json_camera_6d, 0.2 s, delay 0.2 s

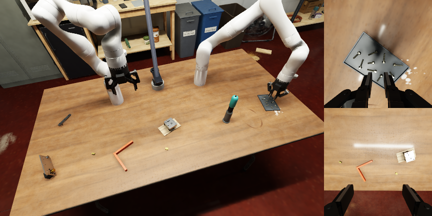R -169 -83 782, 5 65 76, 96 -23 13, 85. L 741 -84 1133, 5 65 76, 62 57 -53, 22. Camera 923, -5 -65 -76
{"right": {"position": [-0.169, -0.083, 0.782], "rotation": [-0.262, -0.727, 0.635, 0.964, -0.232, 0.133], "gripper": 0.085}, "left": {"position": [0.741, -0.084, 1.133], "rotation": [0.780, -0.500, 0.377, 0.624, 0.574, -0.530], "gripper": 0.022}}

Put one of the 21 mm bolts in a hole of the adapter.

{"right": {"position": [-0.169, -0.083, 0.782], "rotation": [-0.262, -0.728, 0.634, 0.964, -0.232, 0.133], "gripper": 0.085}, "left": {"position": [0.760, -0.062, 1.147], "rotation": [0.734, -0.541, 0.410, 0.677, 0.536, -0.504], "gripper": 0.022}}
